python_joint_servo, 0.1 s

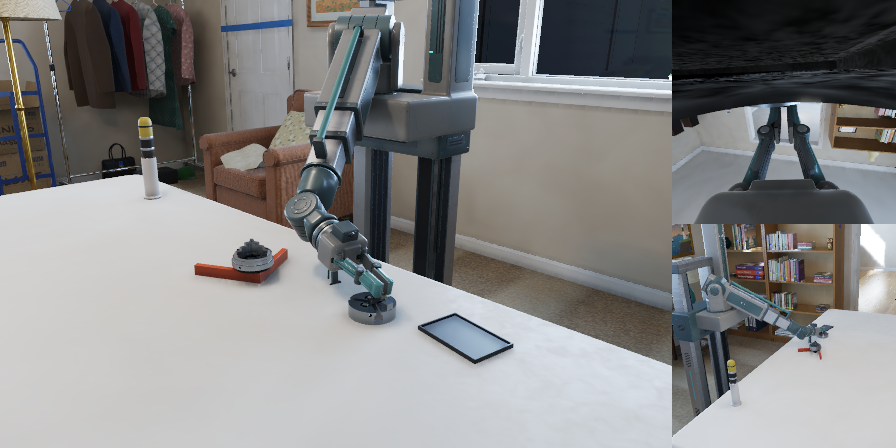R joints -31 57 60 60 103 -48 57, 509 466 49, 19 96 -23, -98 20 1, 7. Torso joints 688. Base. Camera 1104 983 405, -66 -68 -31, -72 69 0
arm.servo_j([-0.541, 0.991, 0.060, 0.060, 1.800, -0.833, 0.998])
arm.gripper.move(0.007)
torso.move(0.688)
base.move(0.000, 0.000, 0.000)

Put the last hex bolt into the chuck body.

arm.servo_j([-0.537, 0.990, 0.061, 0.061, 1.794, -0.831, 1.000])
arm.gripper.move(0.005)
